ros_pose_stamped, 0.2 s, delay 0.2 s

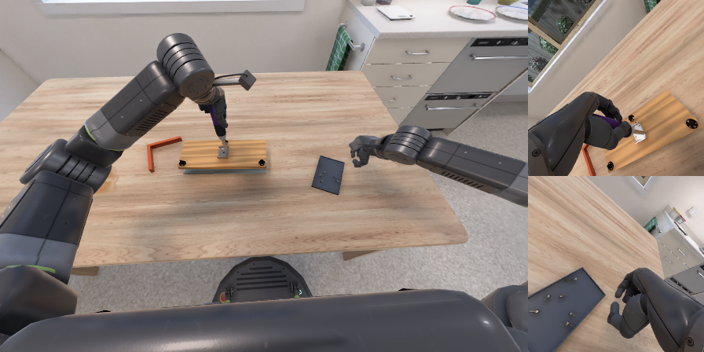R 469 -346 56, 0 1 -100, 99 -11 0, 1, tips 18 35 107, 18 59 107, 6 43 74, -10 40 66, -22 39 59. L 522 96 199, -5 6 -100, -100 3 6, 7, tips 31 -40 120, 23 -61 123, 6 -63 123, -11 -42 56, -22 -41 51. Base. Head -3 53. Camera 107 -7 557, 53 -3 -85, -6 -100 0
right_pose: {position: {x: 0.4687, y: -0.3462, z: 0.0558}, orientation: {x: -0.746, y: -0.666, z: -0.002, w: 0.002}}
right_gripper: {position: 0.0011}
right_thumb: {thumb_x: 0.0177, thumb_y: 0.0349, thumb_z: 0.1067}
right_index: {index_x: 0.0182, index_y: 0.0591, index_z: 0.1075}
right_middle: {middle_x: 0.0062, middle_y: 0.0431, middle_z: 0.0741}
right_ring: {ring_x: -0.0100, ring_y: 0.0405, ring_z: 0.0656}
right_little: {little_x: -0.0216, little_y: 0.0387, little_z: 0.0593}
left_pose: {position: {x: 0.5223, y: 0.0963, z: 0.1986}, orientation: {x: -0.696, y: 0.717, z: 0.039, w: 0.000}}
left_gripper: {position: 0.0068}
left_thumb: {thumb_x: 0.0313, thumb_y: -0.0402, thumb_z: 0.1198}
left_index: {index_x: 0.0228, index_y: -0.0611, index_z: 0.1234}
left_middle: {middle_x: 0.0063, middle_y: -0.0628, middle_z: 0.1231}
left_ring: {ring_x: -0.0109, ring_y: -0.0416, ring_z: 0.0559}
left_little: {little_x: -0.0221, little_y: -0.0415, little_z: 0.0509}
base: {forward: 0.0000, left: 0.0000, turn_left: 0.000}
head: {pan: -0.059, tilt: 0.922}

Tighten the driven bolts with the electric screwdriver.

right_pose: {position: {x: 0.4688, y: -0.3458, z: 0.0564}, orientation: {x: -0.746, y: -0.666, z: -0.002, w: 0.002}}
right_gripper: {position: 0.0006}
right_thumb: {thumb_x: 0.0177, thumb_y: 0.0350, thumb_z: 0.1067}
right_index: {index_x: 0.0182, index_y: 0.0587, index_z: 0.1081}
right_middle: {middle_x: 0.0061, middle_y: 0.0430, middle_z: 0.0742}
right_ring: {ring_x: -0.0100, ring_y: 0.0406, ring_z: 0.0654}
right_little: {little_x: -0.0215, little_y: 0.0386, little_z: 0.0593}
left_pose: {position: {x: 0.5197, y: 0.0990, z: 0.1885}, orientation: {x: -0.691, y: 0.721, z: 0.051, w: 0.000}}
left_gripper: {position: 0.0000}
left_thumb: {thumb_x: 0.0142, thumb_y: -0.0578, thumb_z: 0.1122}
left_index: {index_x: 0.0215, index_y: -0.0469, index_z: 0.1186}
left_middle: {middle_x: 0.0052, middle_y: -0.0459, middle_z: 0.1162}
left_ring: {ring_x: -0.0101, ring_y: -0.0423, ring_z: 0.0559}
left_little: {little_x: -0.0215, little_y: -0.0414, little_z: 0.0511}
base: {forward: -0.0001, left: 0.0001, turn_left: 0.000}
